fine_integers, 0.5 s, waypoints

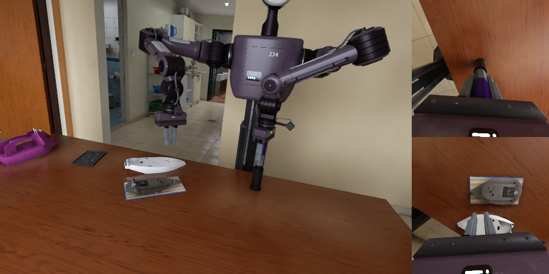R 405 -300 172, 0 0 -100, 70 -71 0, 15. L 313 49 144, 0 0 -100, 95 -33 0, 29. Base. Camera 1187 36 493, -92 -23 -32, -27 96 8
40512,-30032,17215,-29076,-11895,38,1545,31320,4896,14423,25578,18232,29,2909,0,0,0

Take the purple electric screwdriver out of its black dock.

40509,-30016,17224,-29067,-11892,32,1545,31315,4867,19078,25578,18231,13,15,-1,-18,0
